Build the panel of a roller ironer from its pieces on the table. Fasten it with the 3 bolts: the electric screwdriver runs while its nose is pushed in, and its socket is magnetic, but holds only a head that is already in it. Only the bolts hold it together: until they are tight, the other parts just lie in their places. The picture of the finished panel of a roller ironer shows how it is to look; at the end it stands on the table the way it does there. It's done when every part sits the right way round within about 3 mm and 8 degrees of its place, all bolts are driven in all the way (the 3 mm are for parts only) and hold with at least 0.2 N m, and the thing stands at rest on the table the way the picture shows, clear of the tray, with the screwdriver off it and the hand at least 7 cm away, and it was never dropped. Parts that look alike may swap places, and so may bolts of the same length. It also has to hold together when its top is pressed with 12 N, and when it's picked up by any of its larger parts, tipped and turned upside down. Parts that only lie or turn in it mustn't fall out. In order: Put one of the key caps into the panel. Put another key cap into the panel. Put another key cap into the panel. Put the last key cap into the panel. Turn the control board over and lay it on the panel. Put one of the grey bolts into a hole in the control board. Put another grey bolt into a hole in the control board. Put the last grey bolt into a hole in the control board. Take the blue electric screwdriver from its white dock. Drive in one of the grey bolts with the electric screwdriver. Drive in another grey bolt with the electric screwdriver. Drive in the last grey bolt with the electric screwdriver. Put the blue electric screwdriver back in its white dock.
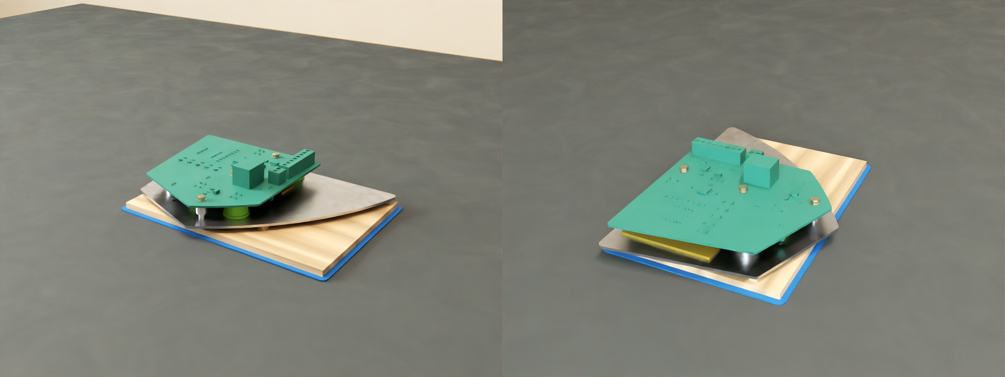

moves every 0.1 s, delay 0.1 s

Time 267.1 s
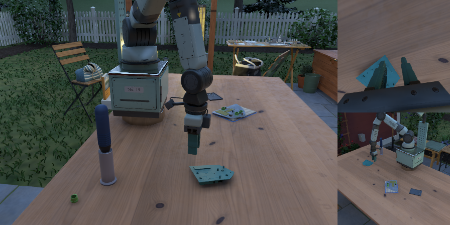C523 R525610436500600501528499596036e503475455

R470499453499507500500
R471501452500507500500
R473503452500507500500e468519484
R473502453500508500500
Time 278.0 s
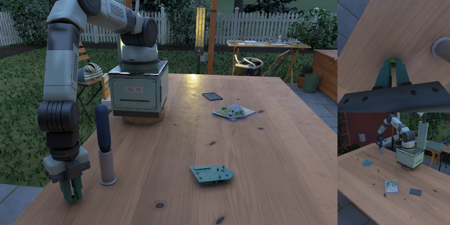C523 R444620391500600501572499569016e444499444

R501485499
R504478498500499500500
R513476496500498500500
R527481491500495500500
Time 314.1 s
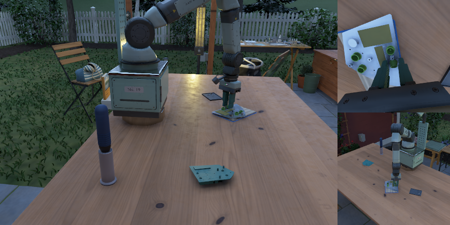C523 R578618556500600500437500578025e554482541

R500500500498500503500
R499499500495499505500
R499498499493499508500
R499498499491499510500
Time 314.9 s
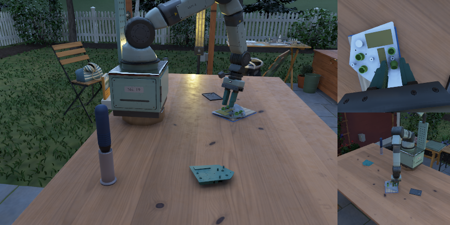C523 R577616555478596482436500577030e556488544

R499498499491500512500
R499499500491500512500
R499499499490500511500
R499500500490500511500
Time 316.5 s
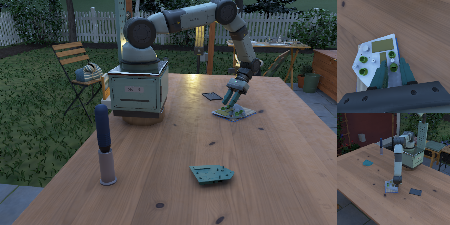C523 R576615555450576459436500577030e561508554

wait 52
R501500499
R501501499
R500501499
R499501499
R500501499
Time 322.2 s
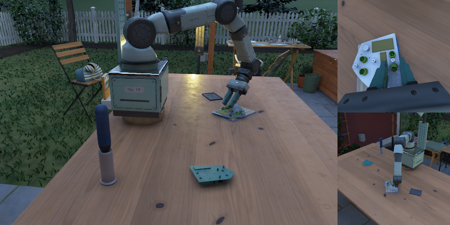C523 R576616555450576459436500577030e561508553

R500502500501500500500
R500502500
hold
R500501500500500500478
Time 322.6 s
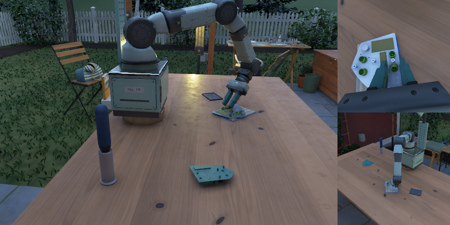C523 R576616555450576459436499577030e561508553

hold
R500500500
hold
hold
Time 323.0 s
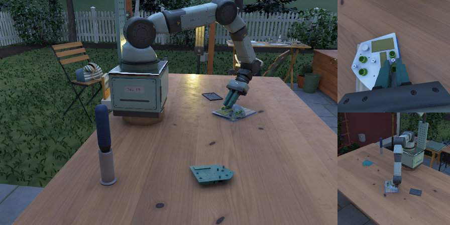C523 R576616555450576459436499577016e561508553

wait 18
R500499500
R500498500
R500497500
R501496500
R501496500
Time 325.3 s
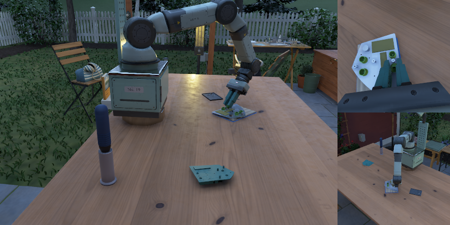C523 R576616555450576459436499577016e561508553

R501497500
R500498501
hold
hold
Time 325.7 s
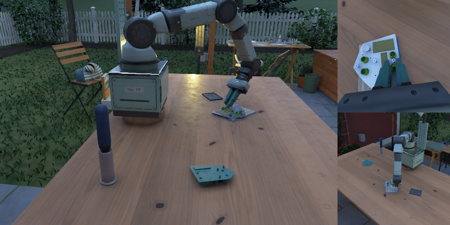C523 R577614555450576460436499577016e561507553

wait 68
R500500500501500498500
R500500499502500496500
R500500499505500494500
R500500499507500491500
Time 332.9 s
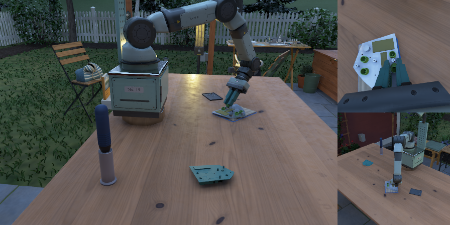C523 R576614555452578460436500577016e560505553

R500501500509500489500
R500501500510500488500
R500500500510500488500
R499500500510500488500e494477484
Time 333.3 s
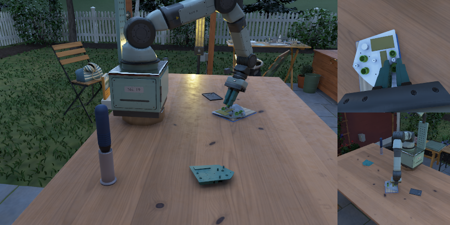C523 R576615554464588470436500577016e559495548

R499501500510500488500
R499501499510500488500
R499501499509500489500
R499501499508500490500
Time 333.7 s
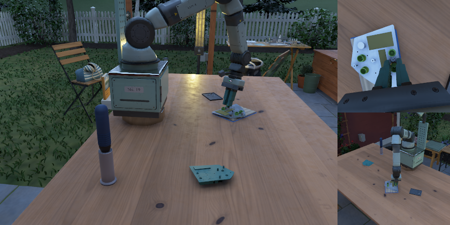C523 R576615554480597483436500577016e556487543

R500501500507500492500
R500501500506500492500
R500502500506500493500
R499502499505500494500
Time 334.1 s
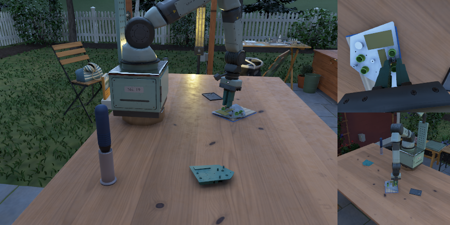C523 R576616554493600494437500577016e554482541

R499501498504500496500
R500500500502500497500
hold
hold
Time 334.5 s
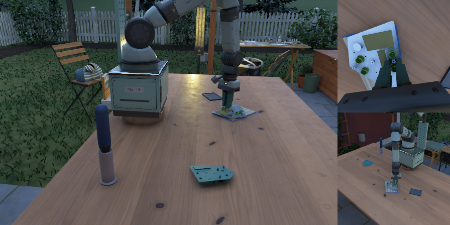C523 R576616554499600499437500577016e553481540

hold
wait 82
R500502500
hold
R499502500
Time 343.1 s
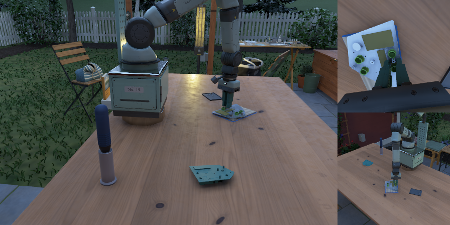C523 R576617554500600499437500577016e553481540

hold
R500502500
hold
hold
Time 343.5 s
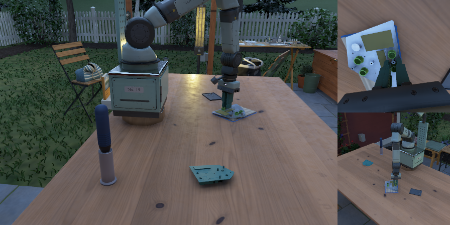C523 R576617554500600499437500577016e553481541

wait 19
R500500500501500500500
R499500500501498501500
R499500500501496502500
R500500501501497502500
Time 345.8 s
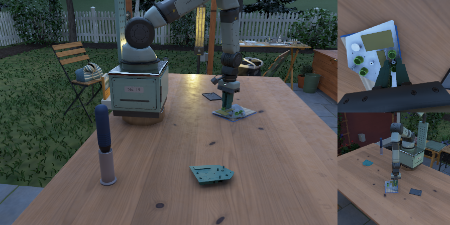C523 R576617554499600500436499577016e554481540

hold
R500500500
hold
hold
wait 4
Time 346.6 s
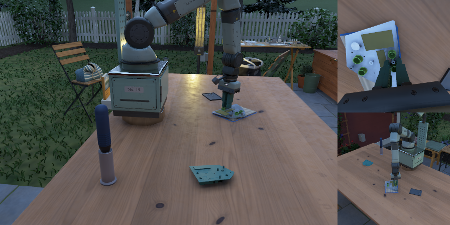C523 R576617554498600501434498575016e554482538

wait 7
R500502500
R500504500
hold
hold
hold
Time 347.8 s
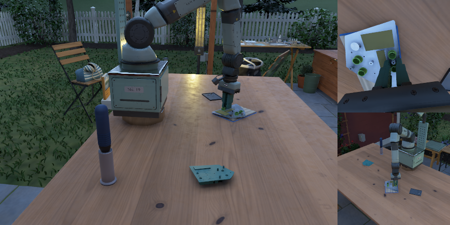C523 R576618554498600501434498575016e555482538

hold
R500500500
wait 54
R500500500500500500514
R500500500500500500509
hold
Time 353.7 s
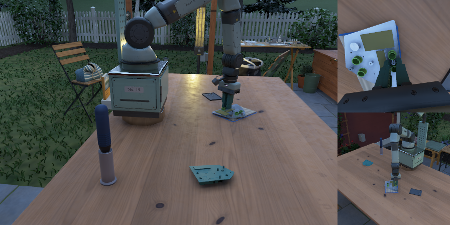C523 R576618554498600501434498575016e555483538

hold
hold
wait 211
R500497500
R499493499
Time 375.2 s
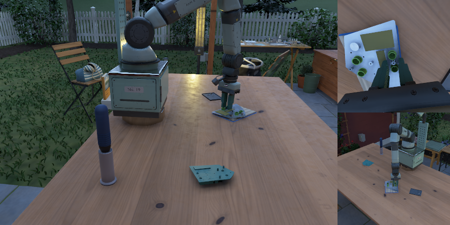C523 R576618554498600501434498575025e555483538

R500486495
R501483490500501500509
R504484478500502499500
R505488466499504499500
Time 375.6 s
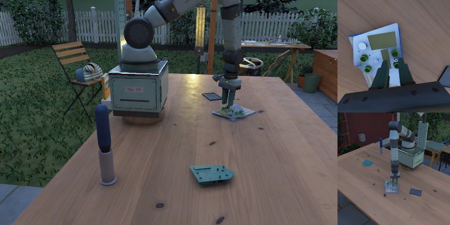C523 R576613551498600501435498576025e553479535

R509493453498505499500
R511498448498506499500
R510501444498506499500
R506501446498506498500
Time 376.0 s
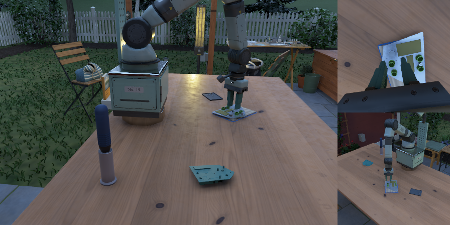C523 R580610532499600499440501580034e551476523

R500499447498506498500
R494498449498506498500
R490499448498506499500
R488501445498507499500
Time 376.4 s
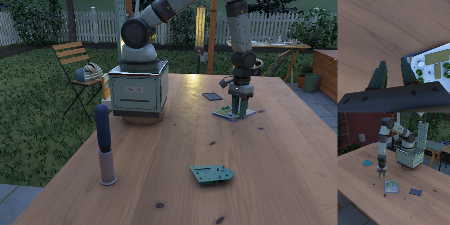C523 R579610510502600496448504585034e550475511

R487502446498507499500
R486502447497506499500
R481502449497506499500
R476501450498506499500
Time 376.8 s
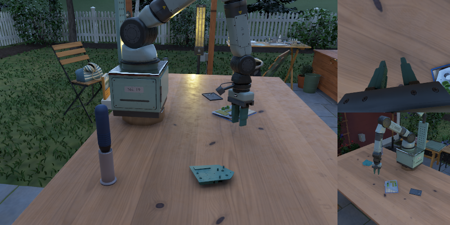C523 R574611488503600493456508589034e546475499

R472500449498507499500
R472500449497507499500
R473500452497506499500
R474500453498506499500
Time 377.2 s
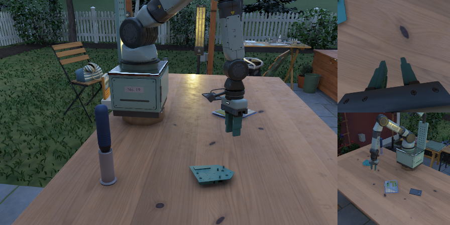C523 R563611466503599489465511593034e540475487

R472500455498506499500
R469500456497506499500
R467500457497506499500
R466500457498506499500
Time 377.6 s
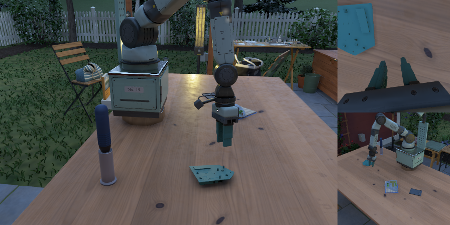C523 R551611448504599486473515595034e532475476

R467500459498506499500
R469500463498506500500
R475500470498505500500
R483499480
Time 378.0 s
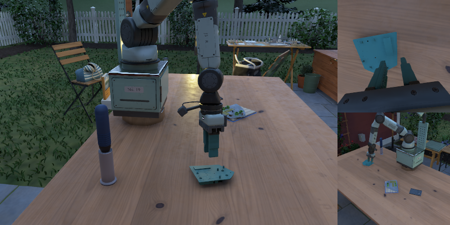C523 R538611431503598483481517597034e522476466

R492499491499501500500
hold
hold
hold
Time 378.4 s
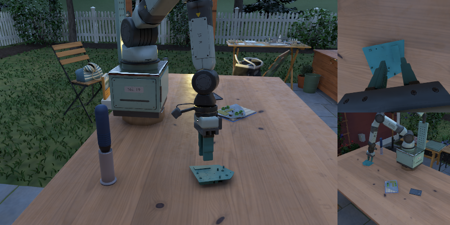C523 R535611428503598482483518597034e518476463

hold
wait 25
R500502500
R500506500
R500511500
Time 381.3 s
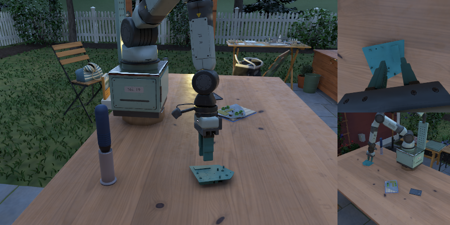C523 R535611428503598482483518597034e519477463

R500515500
R500517500500499500500
R500516500
R500512500
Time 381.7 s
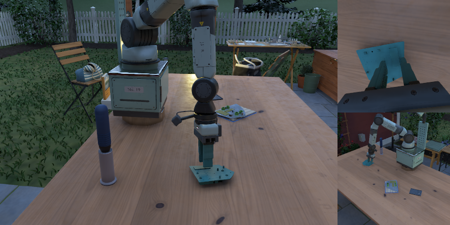C523 R535618428503598482482518597034e522481462

R500508501
R500504500
hold
hold
